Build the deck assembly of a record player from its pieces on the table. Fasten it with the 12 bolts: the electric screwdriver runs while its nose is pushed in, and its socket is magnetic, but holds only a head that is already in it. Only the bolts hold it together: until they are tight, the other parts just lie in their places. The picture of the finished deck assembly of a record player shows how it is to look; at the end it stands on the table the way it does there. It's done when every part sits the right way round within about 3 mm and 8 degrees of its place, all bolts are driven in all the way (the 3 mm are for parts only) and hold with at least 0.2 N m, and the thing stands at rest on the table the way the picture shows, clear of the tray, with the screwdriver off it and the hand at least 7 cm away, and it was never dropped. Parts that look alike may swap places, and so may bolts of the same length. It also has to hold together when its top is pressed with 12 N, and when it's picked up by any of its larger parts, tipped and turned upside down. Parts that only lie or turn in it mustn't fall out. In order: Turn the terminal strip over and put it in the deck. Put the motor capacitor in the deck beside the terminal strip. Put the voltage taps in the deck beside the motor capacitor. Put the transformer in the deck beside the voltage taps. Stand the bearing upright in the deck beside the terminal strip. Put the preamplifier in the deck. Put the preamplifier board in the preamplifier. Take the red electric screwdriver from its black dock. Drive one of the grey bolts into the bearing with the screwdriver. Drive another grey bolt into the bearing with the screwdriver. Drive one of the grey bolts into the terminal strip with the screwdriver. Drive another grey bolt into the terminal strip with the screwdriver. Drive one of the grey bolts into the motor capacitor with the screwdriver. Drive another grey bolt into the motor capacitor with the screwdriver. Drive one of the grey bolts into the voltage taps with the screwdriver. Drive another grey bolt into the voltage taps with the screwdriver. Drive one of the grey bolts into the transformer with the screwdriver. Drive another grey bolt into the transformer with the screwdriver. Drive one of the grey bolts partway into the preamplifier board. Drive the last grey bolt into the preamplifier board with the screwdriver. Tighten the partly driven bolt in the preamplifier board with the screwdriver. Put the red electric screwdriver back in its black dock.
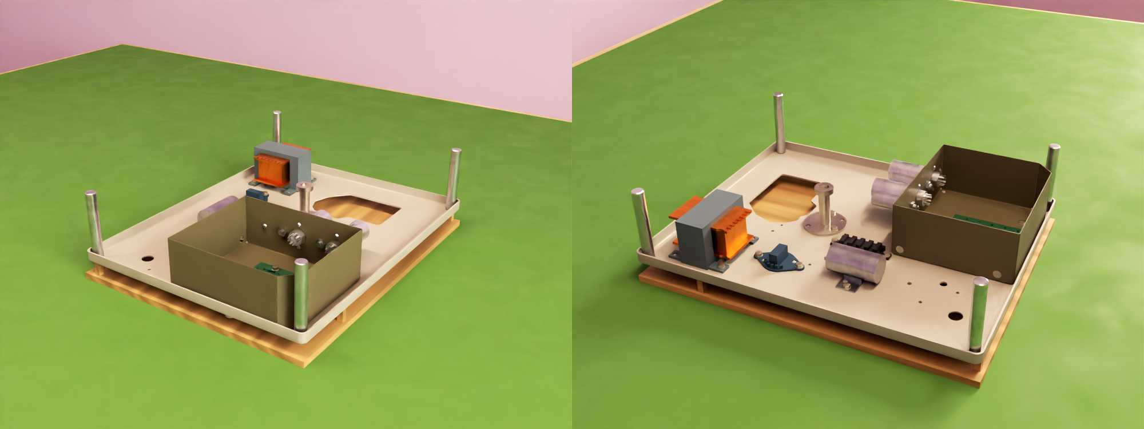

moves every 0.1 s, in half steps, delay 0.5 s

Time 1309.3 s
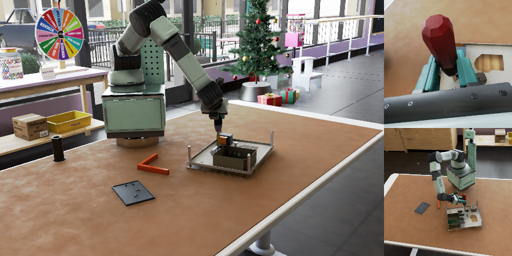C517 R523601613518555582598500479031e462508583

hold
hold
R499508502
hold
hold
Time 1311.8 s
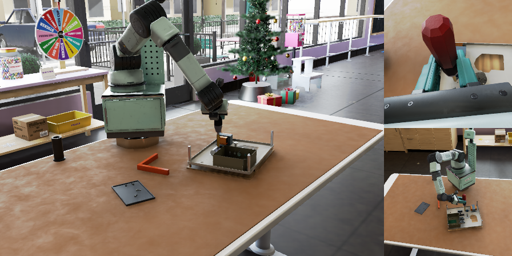C517 R523602613517555582598500479031e463508583

hold
hold
R499506502
hold
hold
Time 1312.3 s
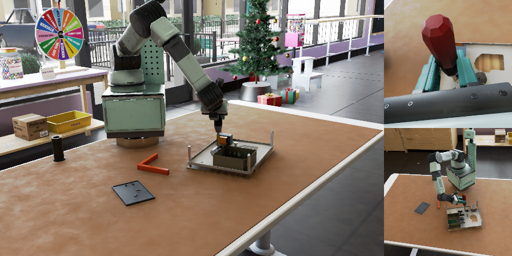C517 R523602613518555582598500479031e463508583

hold
hold
hold
hold
hold
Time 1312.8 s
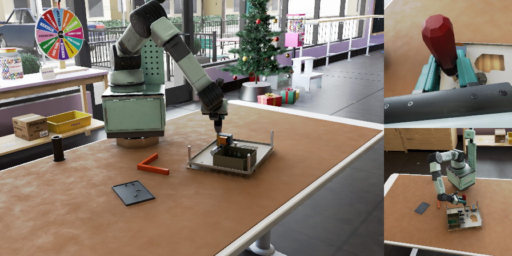C517 R523602613517555582598500480031e463508583

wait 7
R499500502
R499490502
R500472500
R500452500
R501442498
R501448498
R500464500
R500482500
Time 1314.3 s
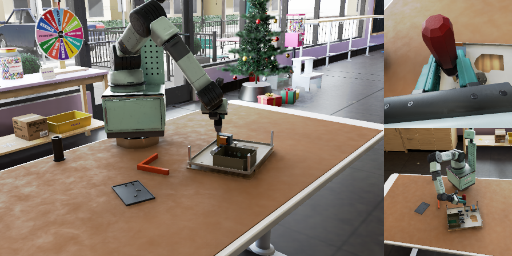C517 R523601613518555582598500479031e462507583

hold
hold
hold
hold
hold
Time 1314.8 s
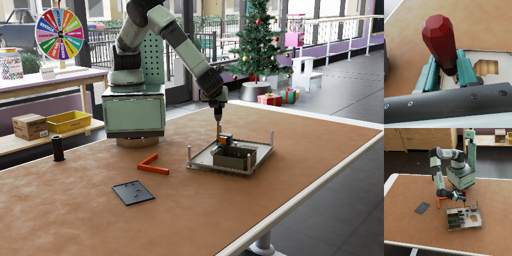C517 R523590613518555581598500479031e460499587

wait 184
R497484495500502500500
R491466489500504500500
R473454470500506500500
R454456450500508500500
R440462432500510500500
R433472426500510500500
R432482423500508500500
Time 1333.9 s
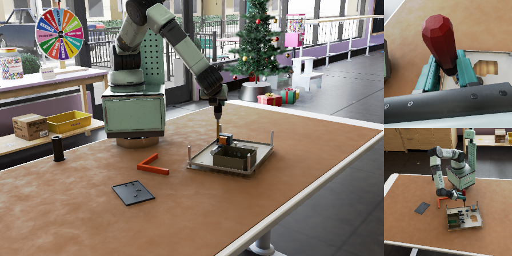C517 R522587612518555581598500478031e459498587

R432488423500508500500
R433492421500508500500e453508483
R432496423500508500500
R431500421500508500500
R430502423500510500500
